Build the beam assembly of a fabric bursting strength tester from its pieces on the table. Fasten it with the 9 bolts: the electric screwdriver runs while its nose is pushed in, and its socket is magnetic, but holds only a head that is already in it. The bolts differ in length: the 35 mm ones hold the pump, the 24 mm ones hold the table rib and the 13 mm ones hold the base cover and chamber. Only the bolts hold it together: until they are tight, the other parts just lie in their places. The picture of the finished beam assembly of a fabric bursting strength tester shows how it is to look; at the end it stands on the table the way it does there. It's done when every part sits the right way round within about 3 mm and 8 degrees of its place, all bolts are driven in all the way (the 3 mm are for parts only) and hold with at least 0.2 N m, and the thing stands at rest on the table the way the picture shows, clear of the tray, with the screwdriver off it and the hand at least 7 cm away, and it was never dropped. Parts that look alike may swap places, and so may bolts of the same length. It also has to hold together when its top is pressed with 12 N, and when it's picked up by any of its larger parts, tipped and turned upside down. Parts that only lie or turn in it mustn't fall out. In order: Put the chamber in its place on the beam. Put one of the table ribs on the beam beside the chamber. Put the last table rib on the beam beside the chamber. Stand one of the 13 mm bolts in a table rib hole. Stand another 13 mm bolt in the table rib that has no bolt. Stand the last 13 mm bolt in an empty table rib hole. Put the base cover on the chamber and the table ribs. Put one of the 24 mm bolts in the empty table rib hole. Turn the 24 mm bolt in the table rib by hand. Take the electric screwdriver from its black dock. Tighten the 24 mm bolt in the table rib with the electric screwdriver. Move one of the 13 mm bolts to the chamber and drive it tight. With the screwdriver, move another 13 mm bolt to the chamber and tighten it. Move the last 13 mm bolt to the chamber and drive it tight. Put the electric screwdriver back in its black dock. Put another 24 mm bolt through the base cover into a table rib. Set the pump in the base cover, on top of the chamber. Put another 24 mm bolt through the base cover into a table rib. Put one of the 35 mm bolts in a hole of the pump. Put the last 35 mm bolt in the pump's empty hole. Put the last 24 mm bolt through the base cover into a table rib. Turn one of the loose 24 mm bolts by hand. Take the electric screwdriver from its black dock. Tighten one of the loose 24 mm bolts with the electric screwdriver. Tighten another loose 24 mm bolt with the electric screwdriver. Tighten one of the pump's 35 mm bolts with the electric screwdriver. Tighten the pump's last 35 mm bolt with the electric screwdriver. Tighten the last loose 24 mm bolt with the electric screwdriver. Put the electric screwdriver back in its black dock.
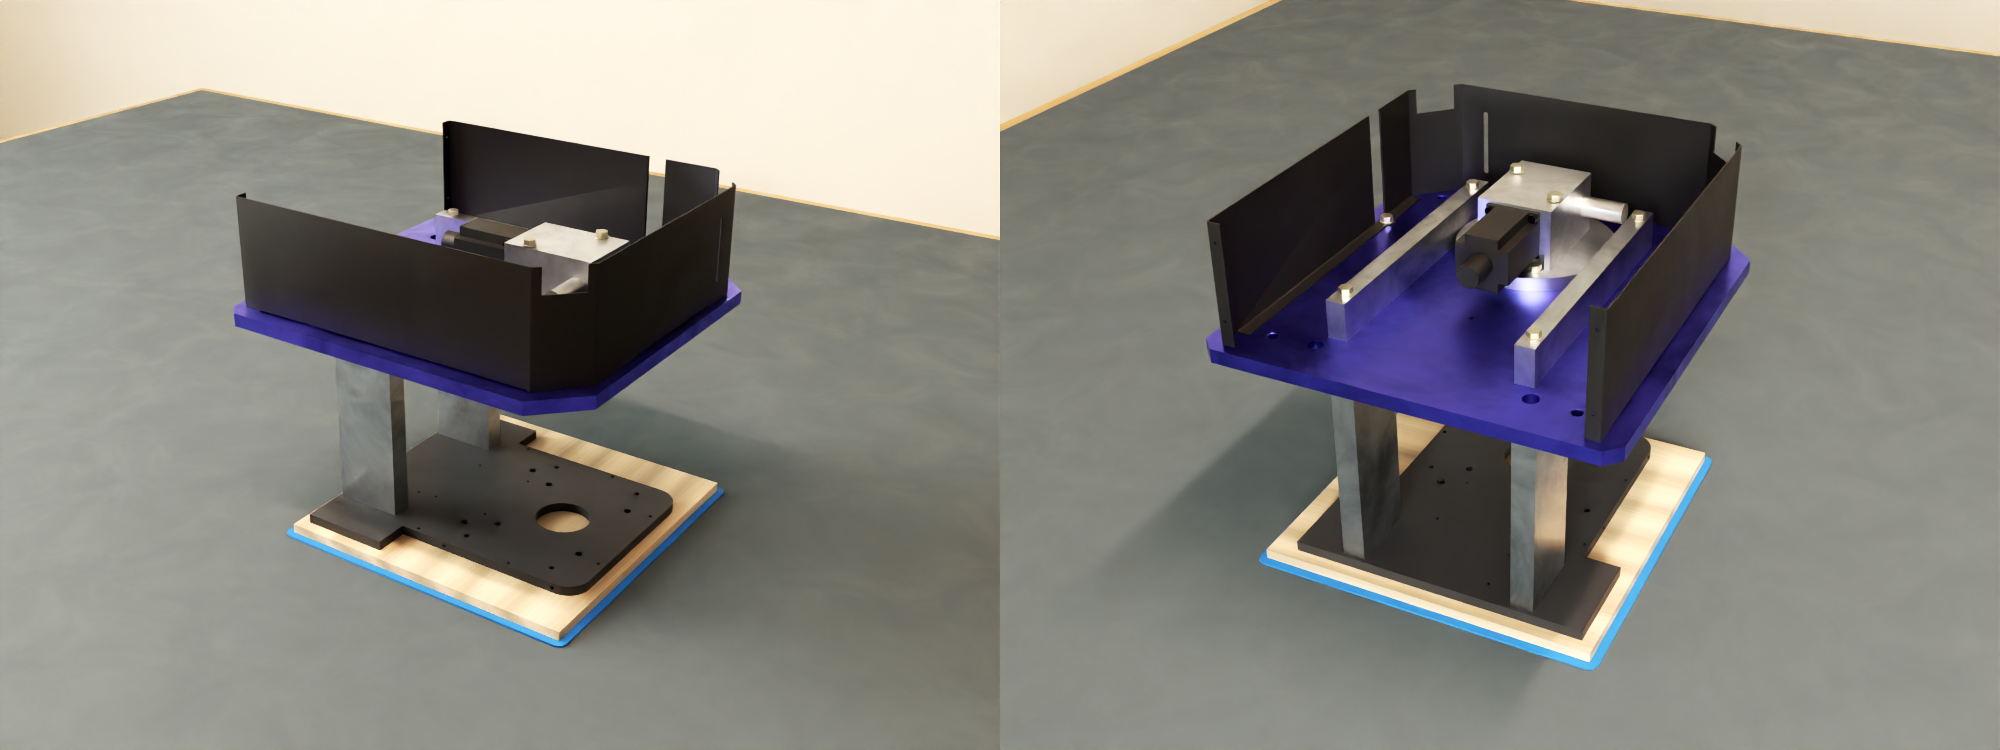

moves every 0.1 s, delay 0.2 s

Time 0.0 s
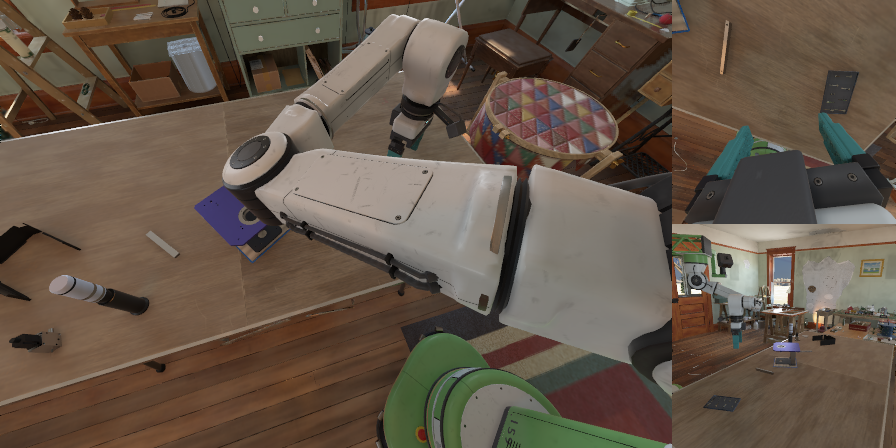C560 R538605357500600500561500579094e477557301 E447561

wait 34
E504501
E524506
E555513
E585520
E601525
E598524
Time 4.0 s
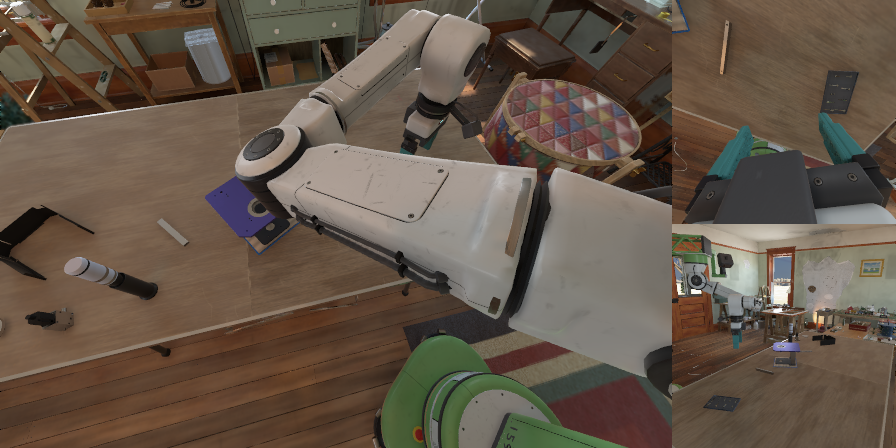C562 R554604351500600500571500570094e487556304 E455562

E574518
hold
hold
hold
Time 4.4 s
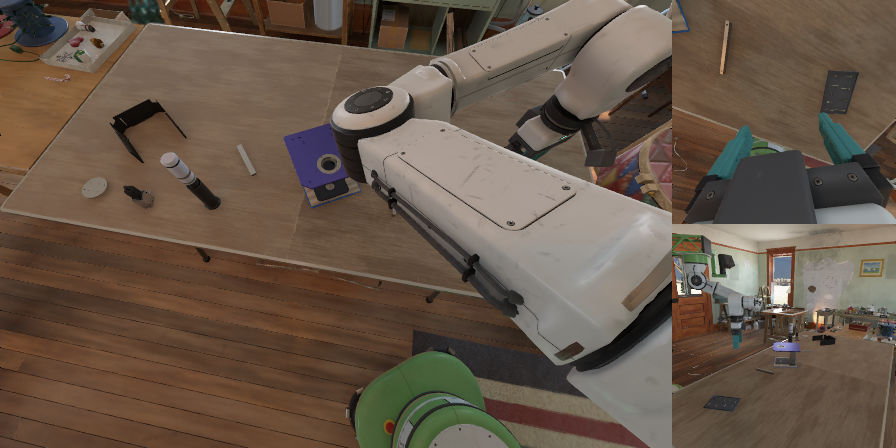C568 R596603321500600500593500536094e516555305 E479568

hold
hold
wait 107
R500497500
R500494500e499490504
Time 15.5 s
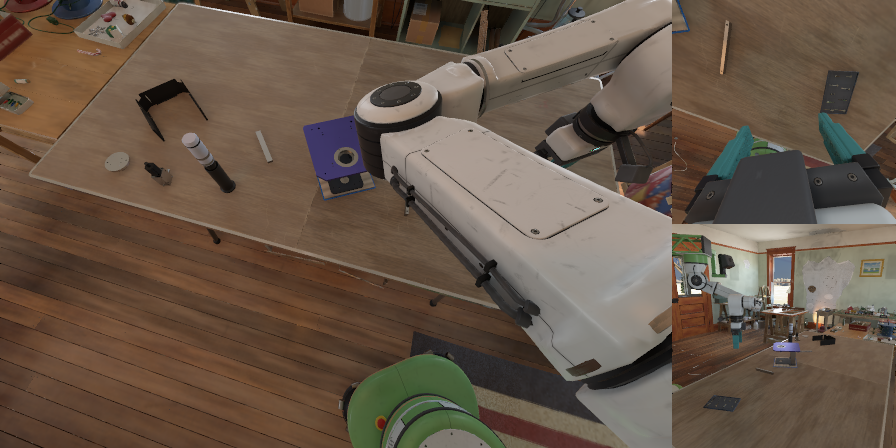C568 R598603319500600500594500534094e517555305 E480568

R500486500e498480508
R500477500e499476509
R500471501
R499468501e499470508
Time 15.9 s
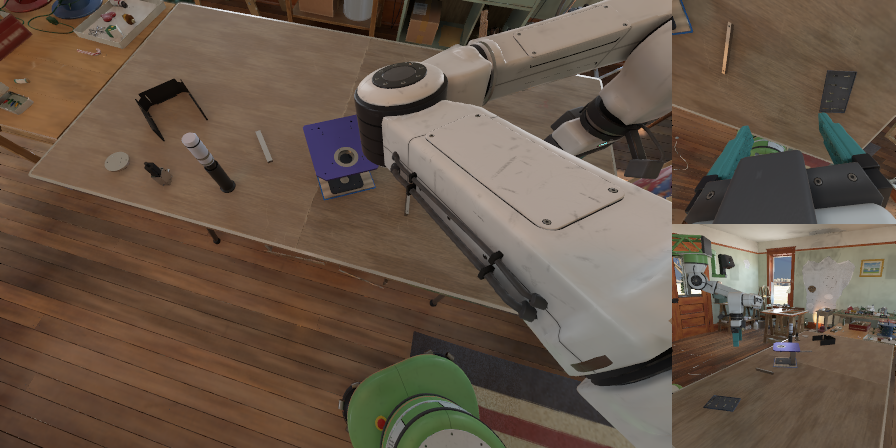C568 R598597319500600500594500534094e517548308 E480568

R499473500e498468508
R500481499
R500490499
hold
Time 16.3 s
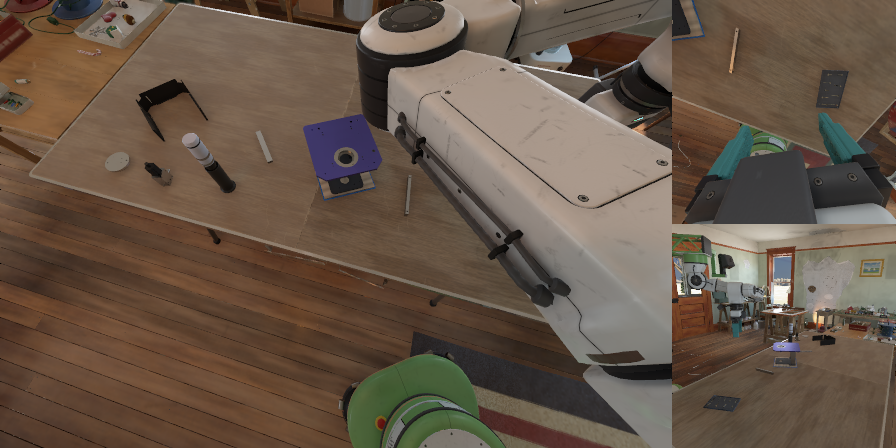C568 R597586319500600500594500534094e516537310 E480568

hold
hold
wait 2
B501502499
B502507497
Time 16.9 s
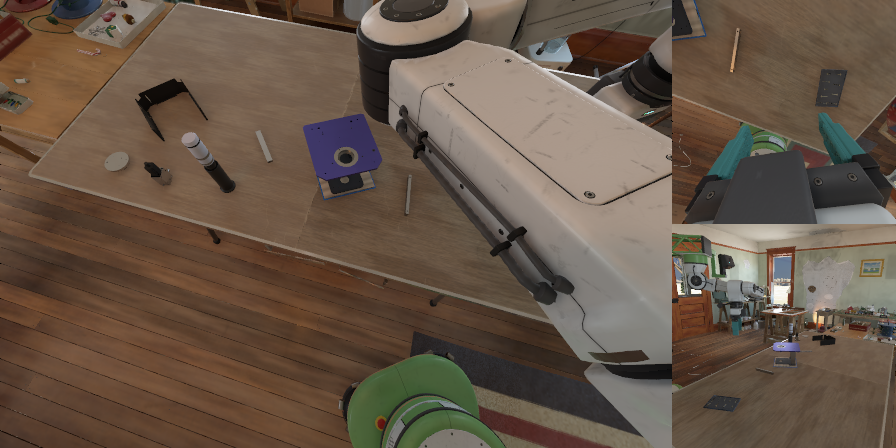C568 R597585319500600500594500534094e516537310 E480568

B503513495
B504518492
B505522489
B506528488
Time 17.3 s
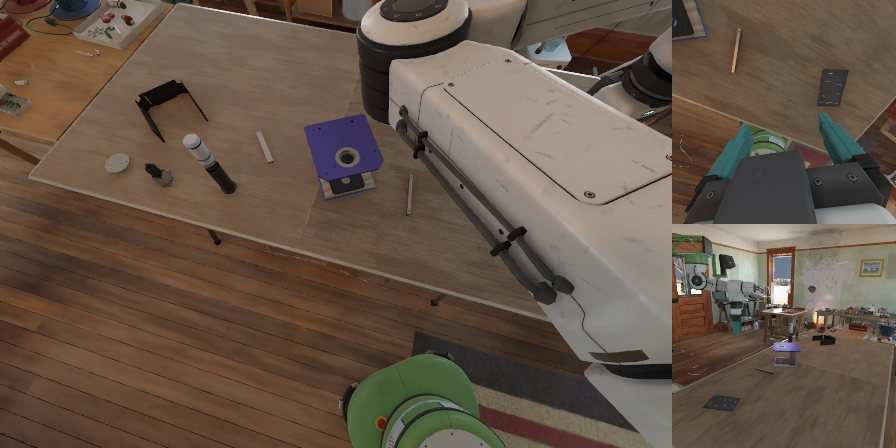C568 R597585319500600500594500534094e516537310 E480568

B508533486
B509537483
B510542481
B512547479
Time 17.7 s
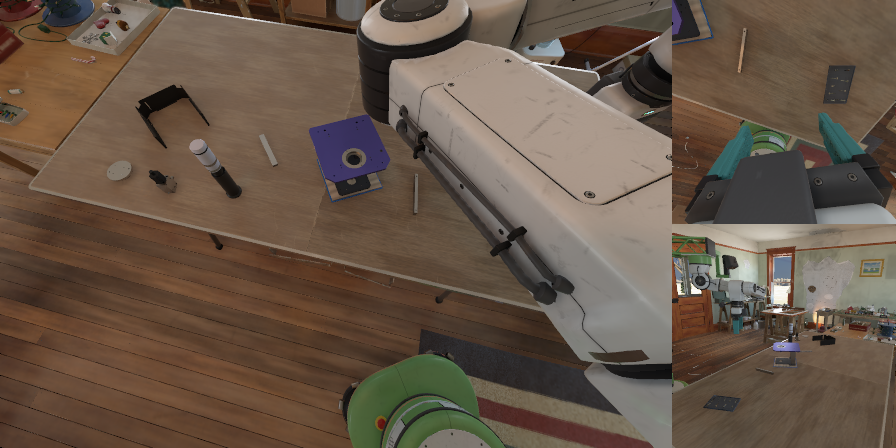C568 R597585319500600500594500534094e516537310 E480568

B513551478
B513554476
B514557474
B516560473
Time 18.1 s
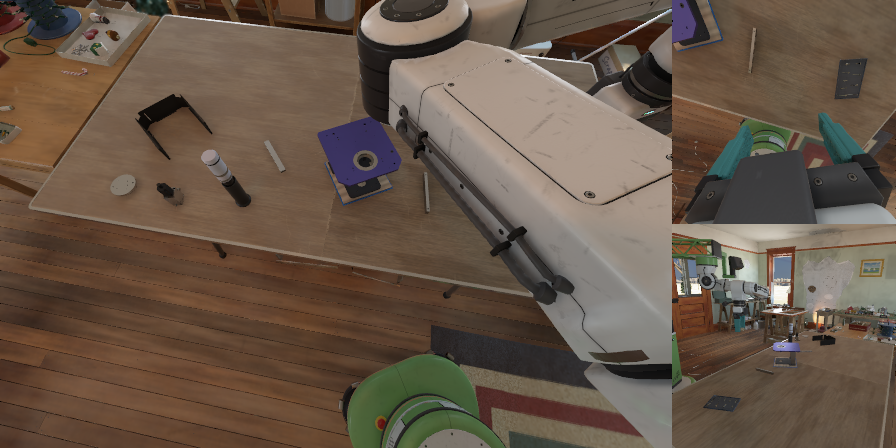C568 R597585319500600500594500534094e515537311 E480568

R500500500 B516563472
B516565471
B517567470
B518568470
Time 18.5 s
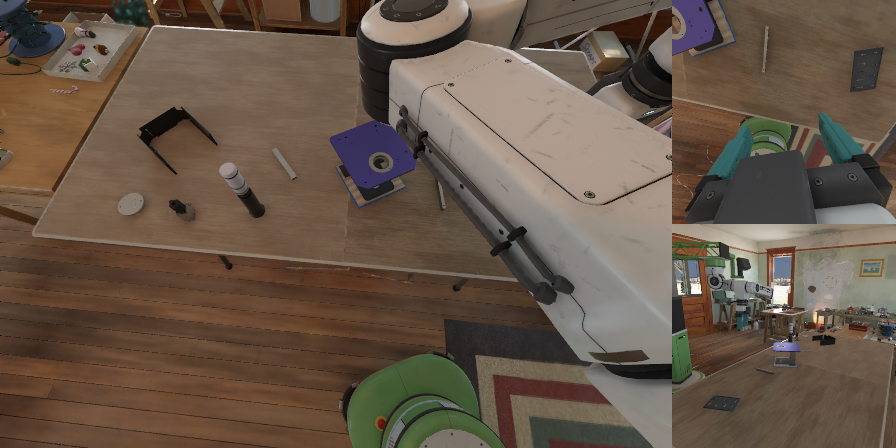C568 R597585319500600500594500534094e516537311 E480568

B518569469
B518570469
B518570469
B518570469
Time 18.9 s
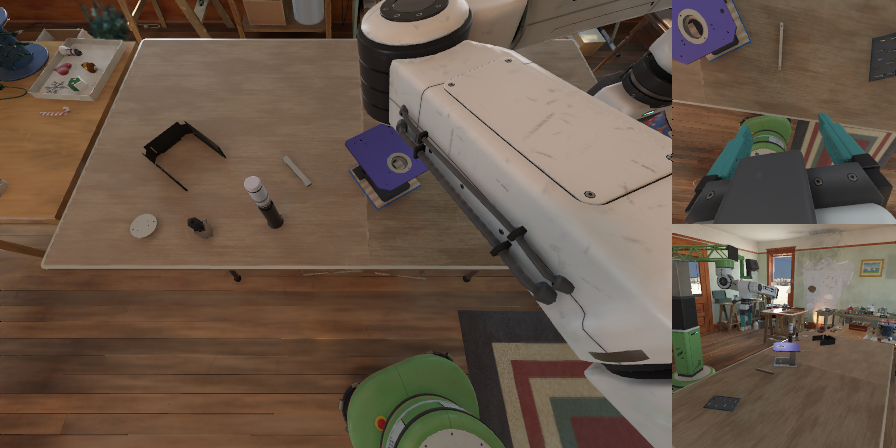C568 R597585319500600500594500534094e516537311 E480568

B518569469
B517568470
B517566470
B517564471
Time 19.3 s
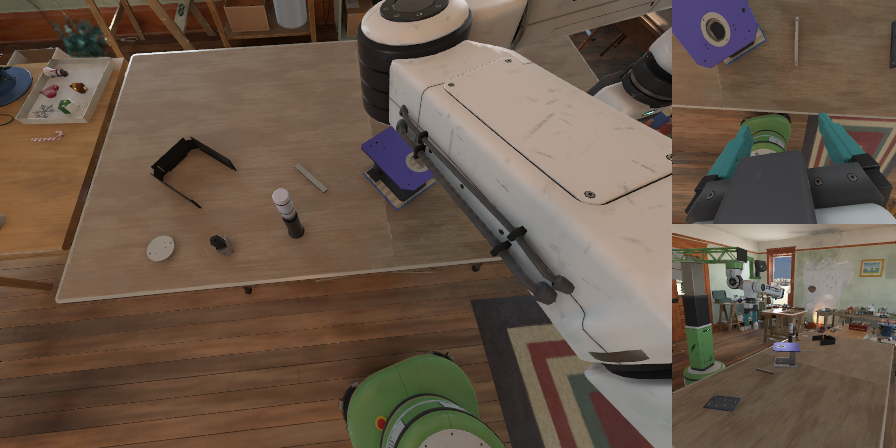C568 R597585319500600500594500534094e516537310 E480568

B516562473
B515560473
B514557474
B513553476
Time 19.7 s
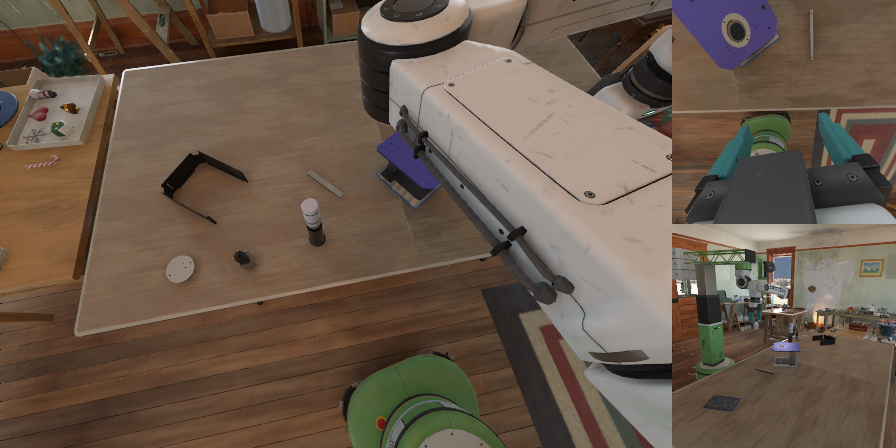C568 R597585319500600500594500534094e515537311 E480568

B512549478
B511546480
B510542482
B509537484
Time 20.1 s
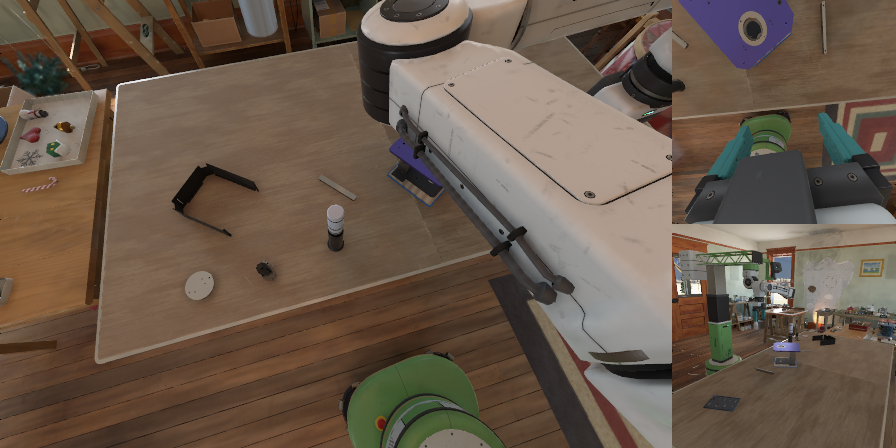C568 R597585319500600500594500534094e515537311 E480568

B508532486
B507527488
B506522490
B504516492
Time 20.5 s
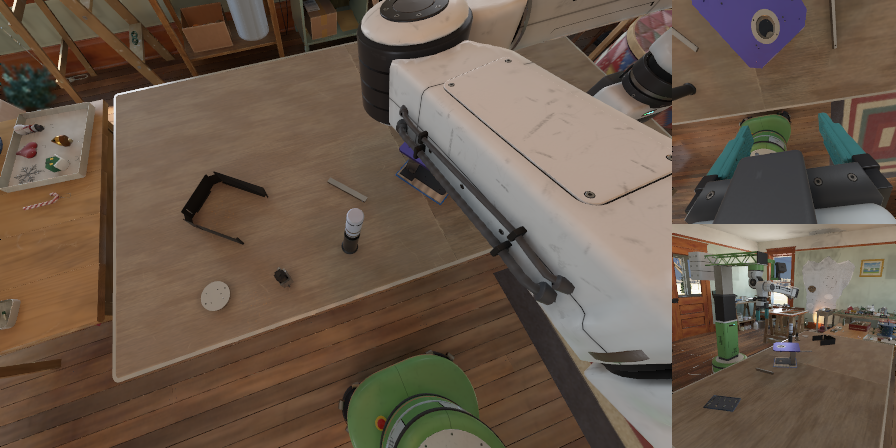C568 R598585319500600500594500534094e516537311 E480568

B502511495
B501506498
hold
hold
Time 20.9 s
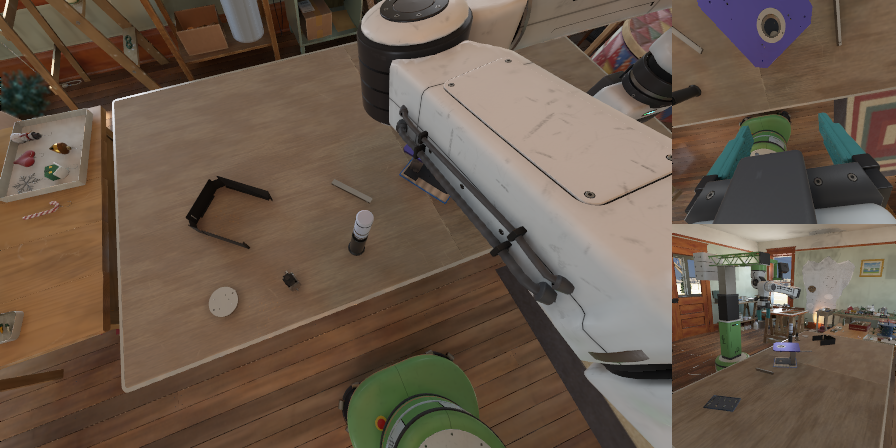C568 R597585319500600500594500534094e516537311 E480568

hold
hold
hold
hold
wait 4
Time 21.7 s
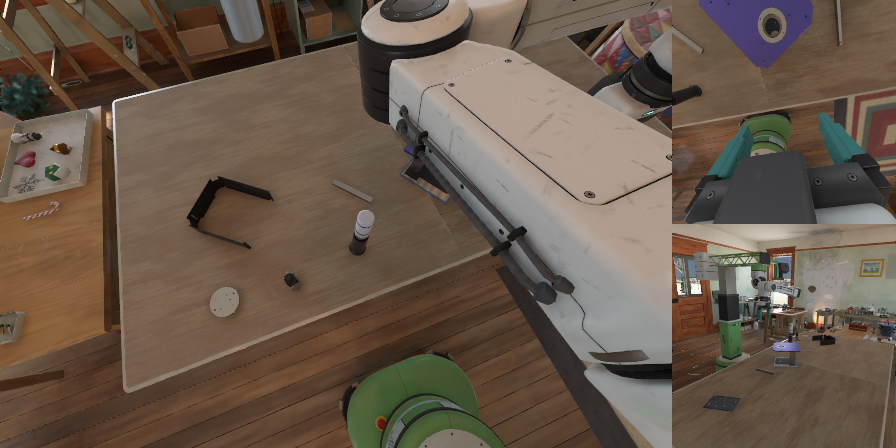C568 R597585319500600500594500534094e516537310 E480568

hold
R500501500
R500506500
R500512500e500513500
R500518499e500520501
R500522499e500525501
R500526500e500527501
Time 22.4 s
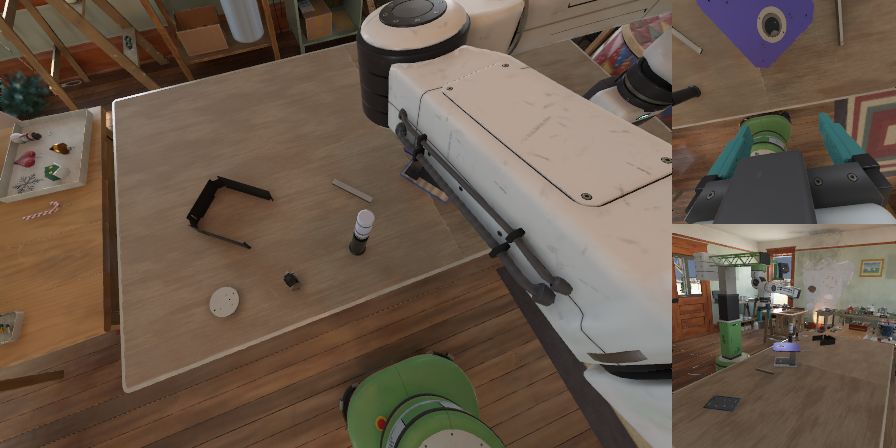C568 R597586319500600500594500534094e516539310 E480568

R500530500e500531501
R500533500e500534501
R500535500e500536502
R500536500e500536503
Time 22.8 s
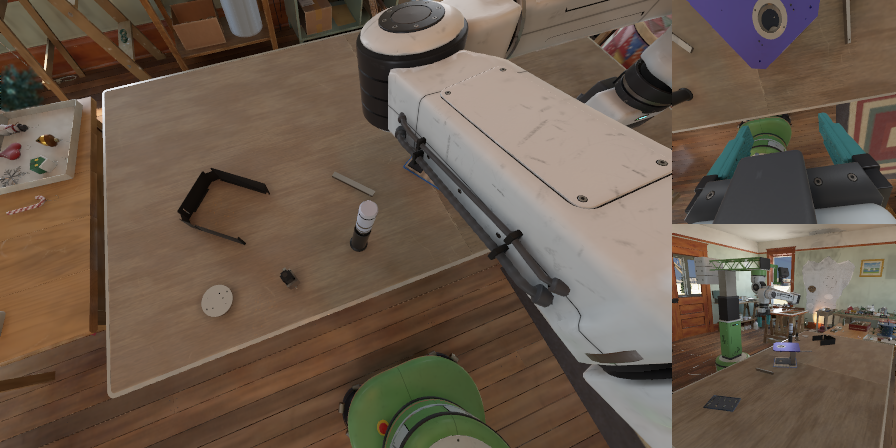C568 R597589319500600500594500534094e516540310 E480568

R500535500e499536505
R500532500e499535506
R500530500e499533507
R500526500e499529508
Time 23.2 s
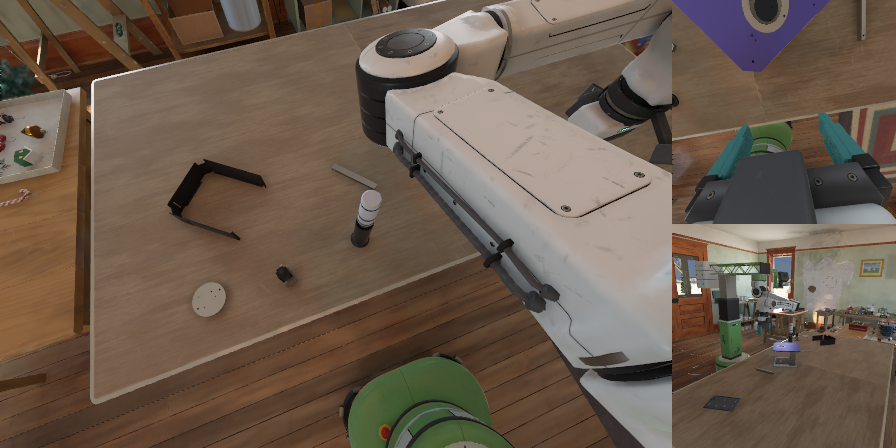C568 R598594319500600500594500534094e517545308 E480568

R500521500e498524509
R500516500e498518510
R500510499e498512509
Re499507508
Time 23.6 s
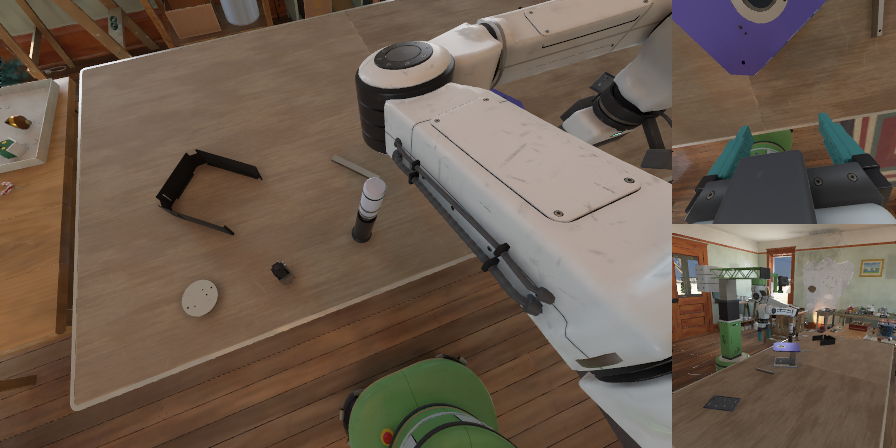C568 R598594319500600500594500534094e517546308 E480568

R500500500
hold
hold
hold
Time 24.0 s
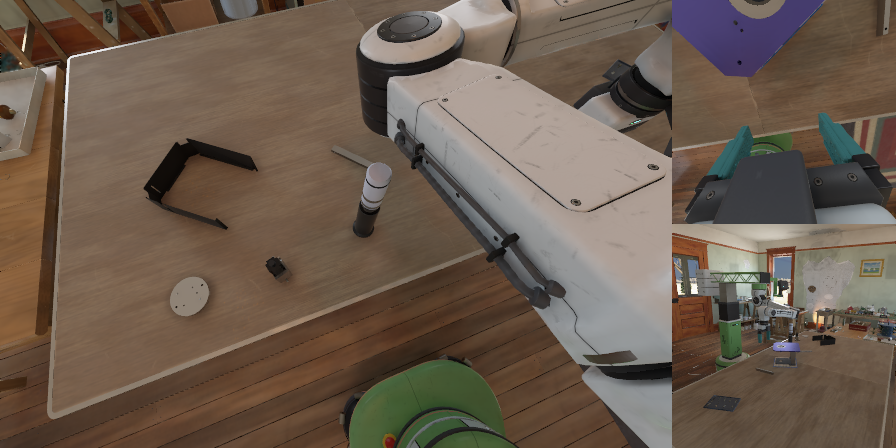C568 R598588319500600500594500534094e516540310 E480568

hold
hold
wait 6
R500497499
R500491499
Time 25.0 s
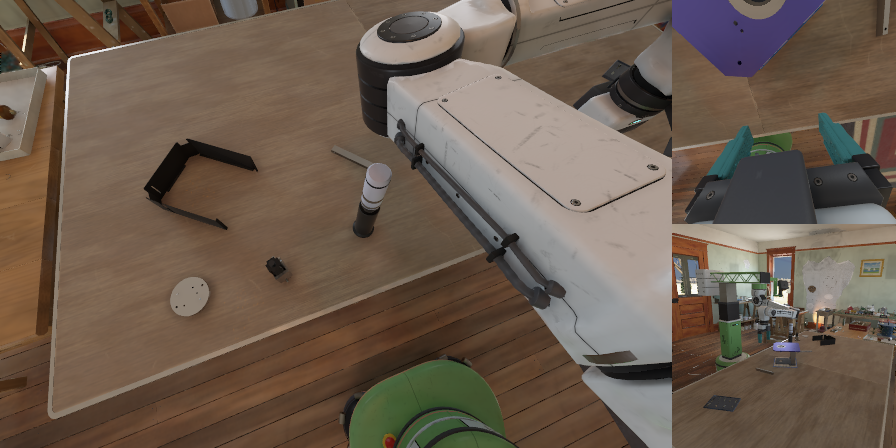C568 R598589319500600500594500534094e516540310 E480568

R500480500e499482504
R500467500e499465507
R501456499e501459507
R502450499e502452505
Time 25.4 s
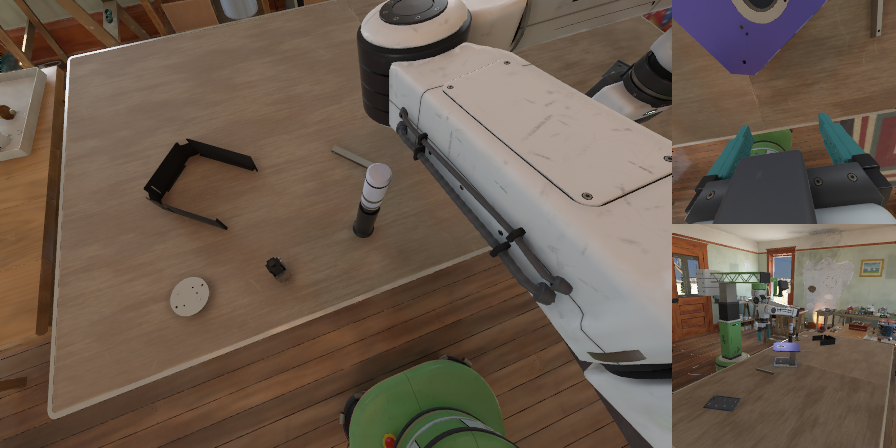C568 R597577319500600500594500534094e516532311 E480568

R502450500e503455503
R502455502e503462501
R501465502e501468499
R499476501e499474497
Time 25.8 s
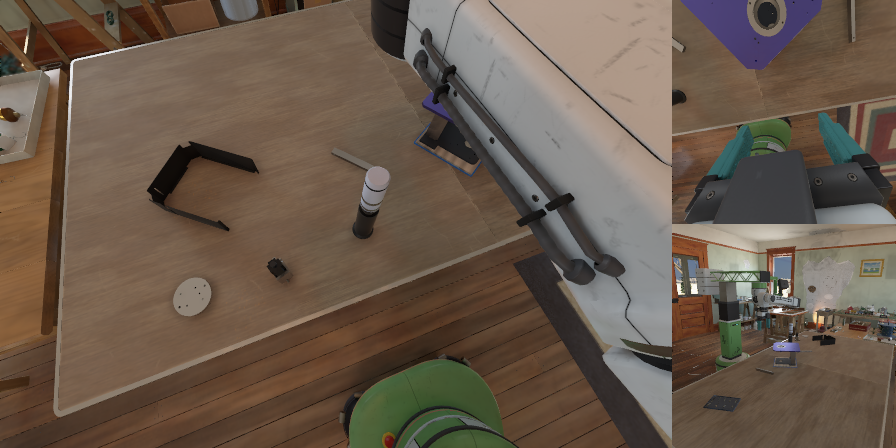C568 R598565319500600500594500534094e517519313 E480568

R499487500
Re500494497
R500497500
hold
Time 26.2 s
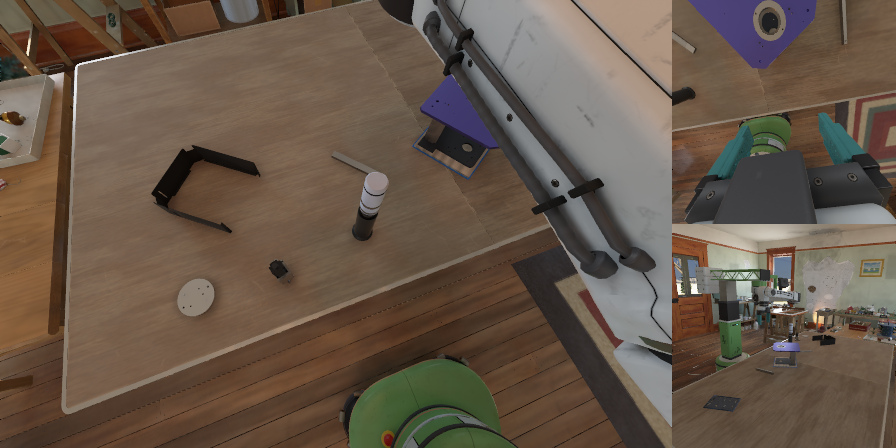C568 R598557320500600500594499534094e517511312 E480568

R500498500
hold
hold
hold
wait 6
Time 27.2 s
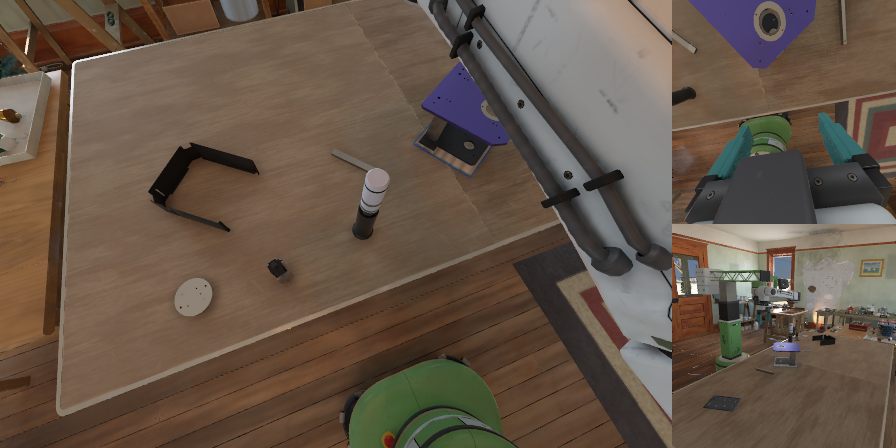C568 R598556320500600500594500534094e517510312 E480568

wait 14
R501499501
R502498504502501499500
R505495509504502499500
R507491514507503498500e505498502
R510487519509505498500
R512483524511506497500e507497502
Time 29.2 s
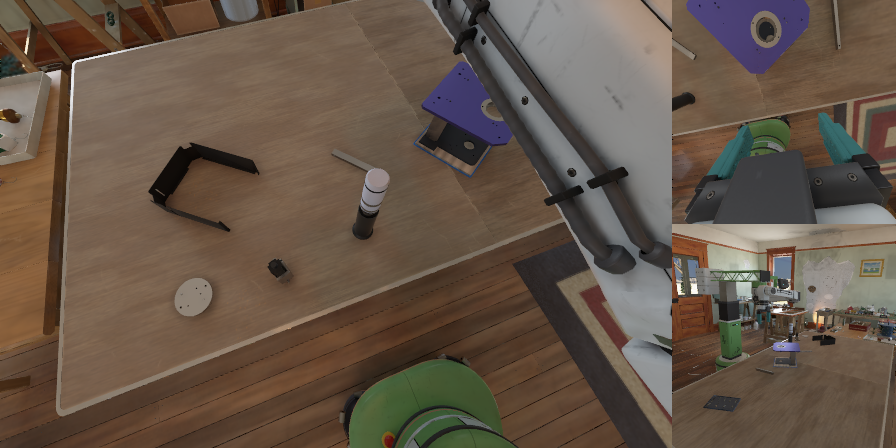C568 R600554324503600508595495531094e518510313 E480568

R515478528514506497500e509498503
R517472532516507496500e510496503
R518465535518507497500e511493503
R518460538520507497500e513494503
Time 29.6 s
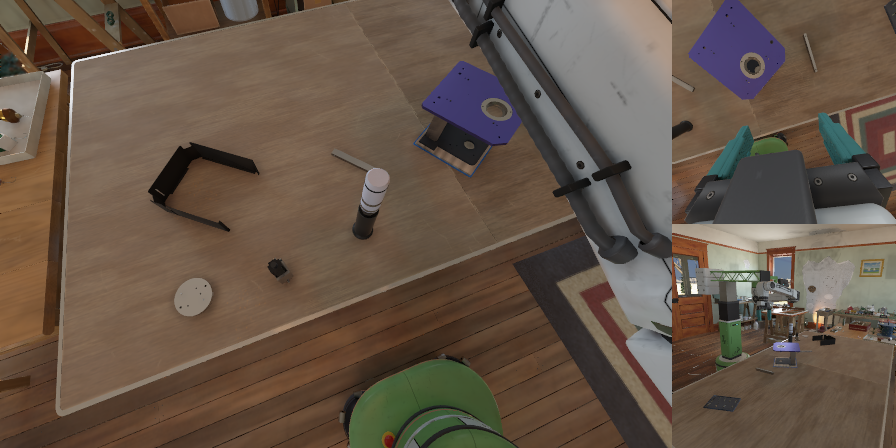C568 R606545335508597524597487521094e522507314 E480568

R519452540521508497500e514493504
R518445542523507498500e515492504
R515438542524506498500e516491503
R512432541525505499500e516492502
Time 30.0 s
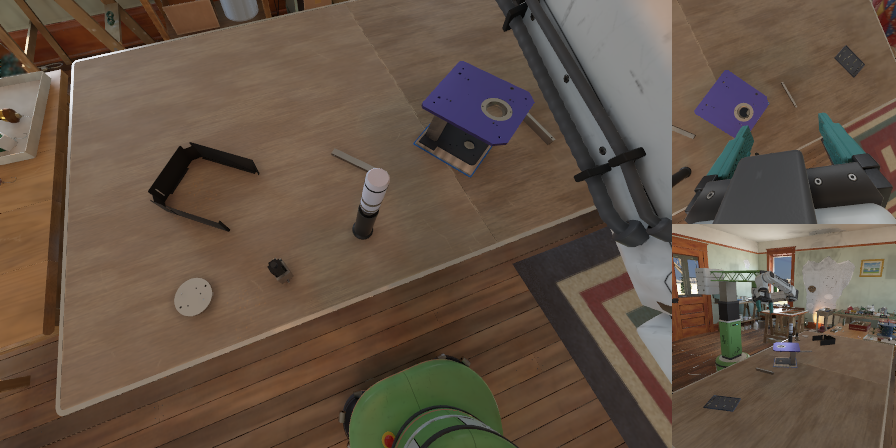C568 R615522355517582554598479503094e528504315 E480568

R508425539526503500500e518491502
R502420537526501501500e519490503
R495416534525499501500e518490502
R488416531523497502500e519490501
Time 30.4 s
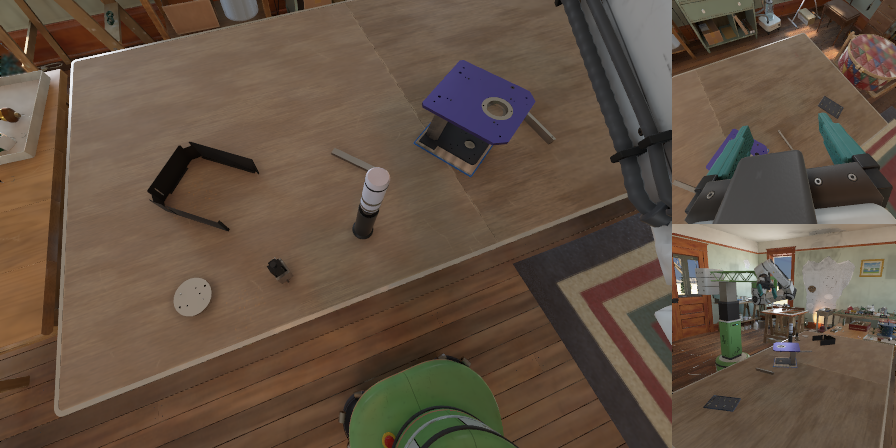C568 R617489371519558579598480491094e536500316 E480568

R481418528522494503500e520491501
R473420525520492503500e520491500
R465426523516490504500e520492500
R458434520513489505500e521492499
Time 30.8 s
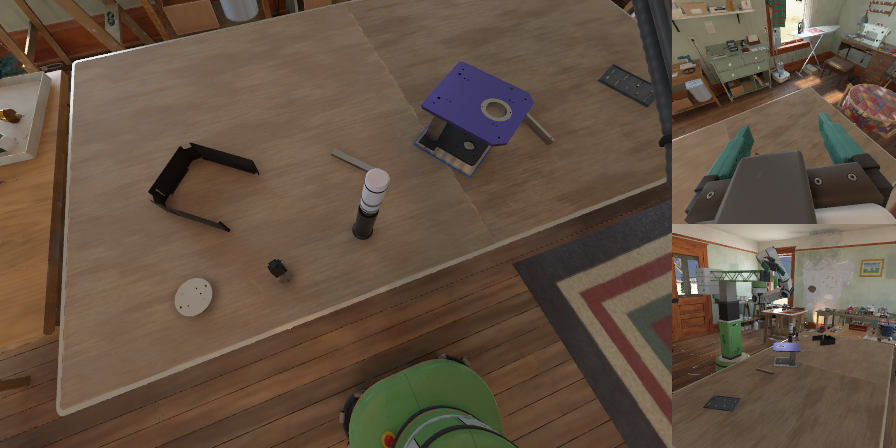C568 R609459382511536593599486494094e544496317 E480568

R453443518510487506500e520491499
R449456517505486506500e520493498
R447466515501486507500e520492498
R447479514497487507500e520494497
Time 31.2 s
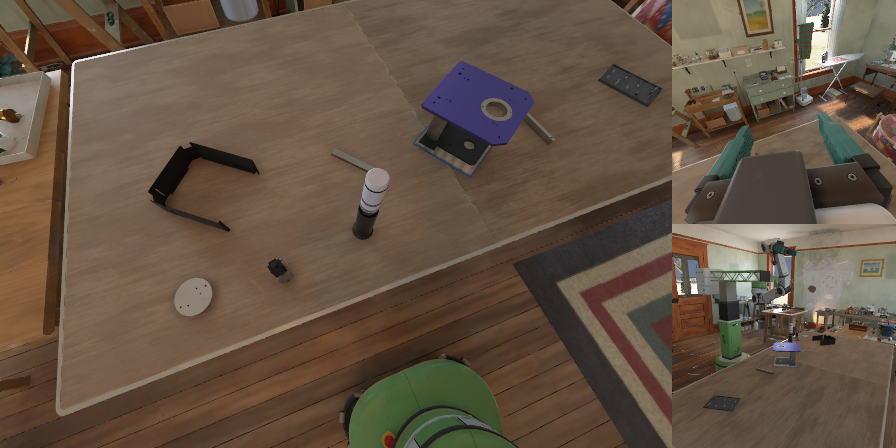C568 R590435390492524597599494509094e553492316 E480568

R449491514493487508500e520494497
R453503514490488509500e520494496
R458512512487491510500e520495496
R464521511483493510500e519495496
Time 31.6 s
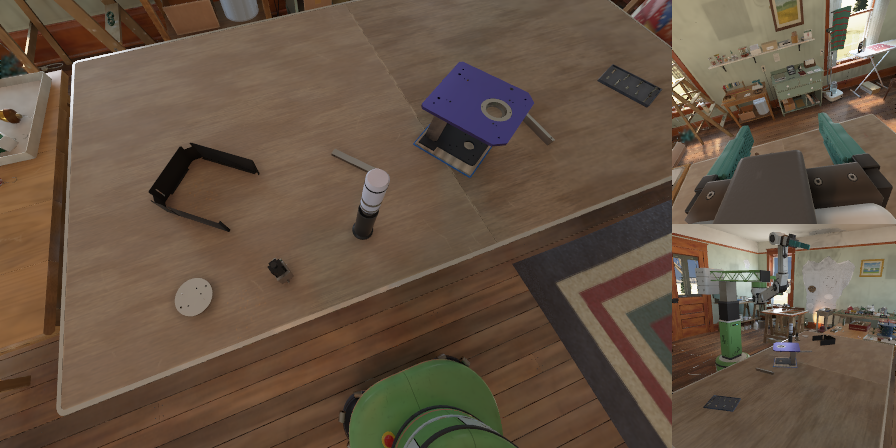C568 R568430396473531591596507526094e561488315 E480568

R470526509481495511500e519493496
R477532508480497511500e518495495
R484537506478499511500e518496495
R490537504478501512500e517495495
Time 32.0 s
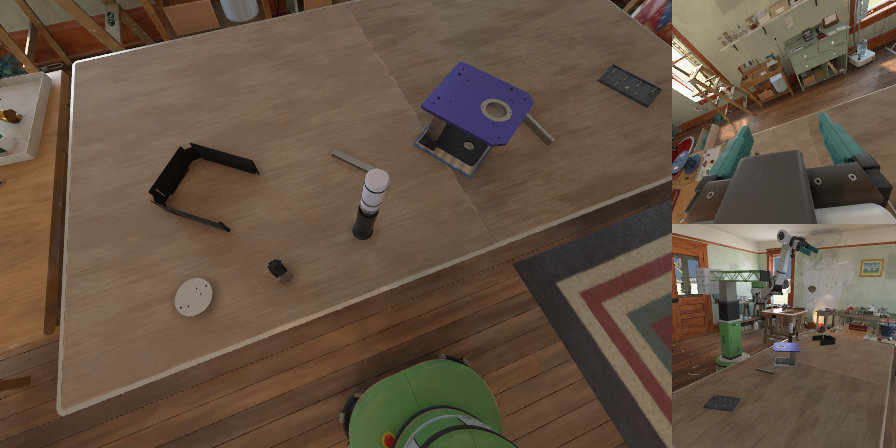C568 R555441401461549578592529528094e569486313 E480568

R496536502478503512500e516496495
R500537500478505511500e515496495
R504534498478506511500e515496495
R507533498479507511500e514497495
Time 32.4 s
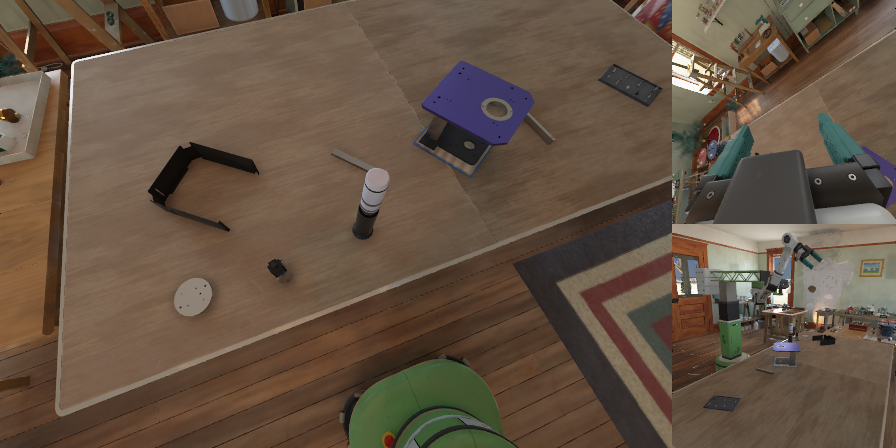C568 R553459402454566559585553507094e576484311 E480568

R509529497481507510500e512497495
R510526496482508510500e511497495
R511522495484508509500e510497495
R512519495486507508500
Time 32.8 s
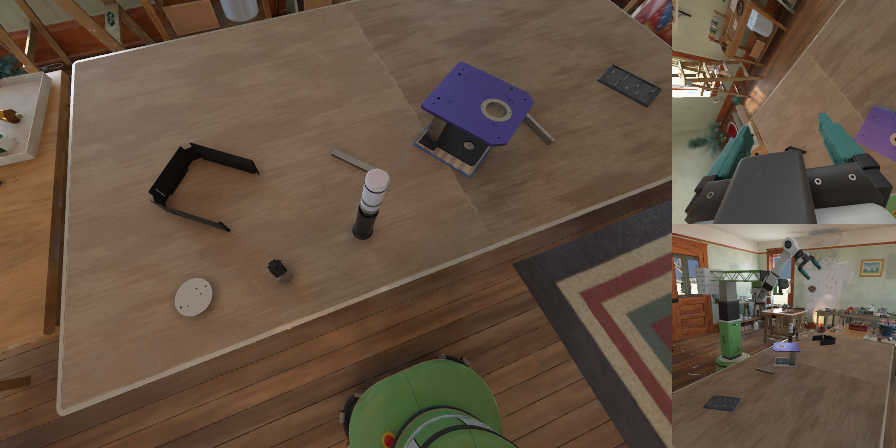C568 R556470401449573546576563484094e581484309 E480568

R511517495487507507500e507498497
R509513496489507506500
R509510496491506505500e507498497
R507509497492504505500
